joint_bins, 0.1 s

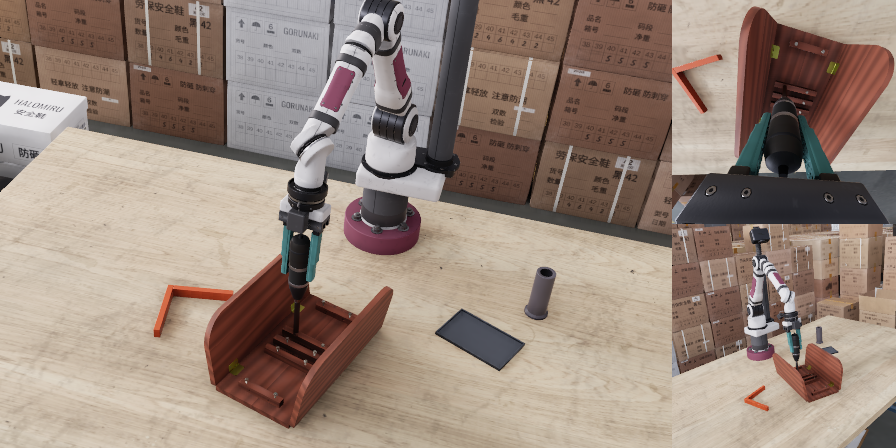R joints 12 21 105 -13 54 -19, 404 -83 180, 14 -1 -99, 14 99 0, 37. Camera 1606 226 1195, -79 -16 -59, -25 97 7

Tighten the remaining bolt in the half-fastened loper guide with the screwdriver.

128 128 128 128 128 129 88
